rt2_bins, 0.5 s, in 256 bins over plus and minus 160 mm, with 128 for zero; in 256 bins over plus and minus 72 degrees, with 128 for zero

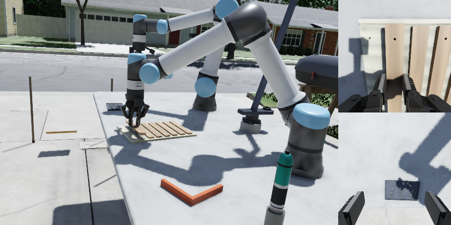R 479 -499 231, -1 0 -100, 0 100 0, 85. L 588 -25 53, -1 0 -100, -99 -17 1, 23. Camera 846 1185 443, -31 -91 -26, -95 31 7

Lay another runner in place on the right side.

0 128 128 128 128 128 128 0 128 128 122 128 128 128 188
